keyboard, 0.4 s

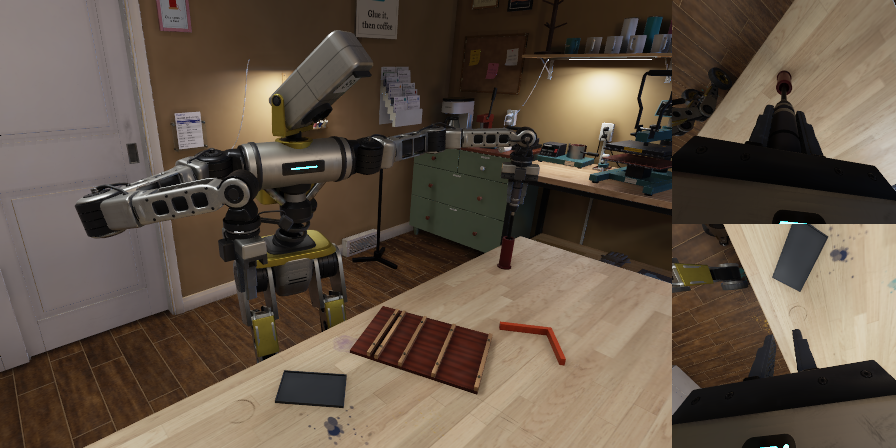R -175 423 731, 0 100 0, 55 0 -84, 25. L 607 427 1342, 0 100 -1, 94 0 -35, 29. Base. Camera 679, 0 36 93, 100 0 0

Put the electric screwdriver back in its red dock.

L> f35 x29
